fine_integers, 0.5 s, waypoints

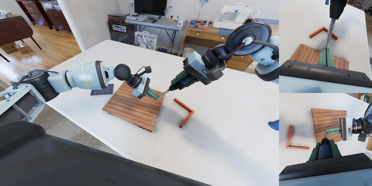R 511 -68 983, 0 50 -87, 0 87 50, 32. L 509 8 875, 0 -79 -61, -100 0 0, 2. Base. Head 14 50. Camera 206 19 1255, 62 16 -77, 24 -97 0
51100,-6753,98293,75,30332,8110,3187,50880,802,87491,16722,-16767,8196,166,0,0,0,2474,8741

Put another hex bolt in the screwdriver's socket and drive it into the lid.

50938,-6237,97856,-58,30354,8116,0,50874,755,87665,16684,-16742,8244,0,0,-9,-1,2490,8741
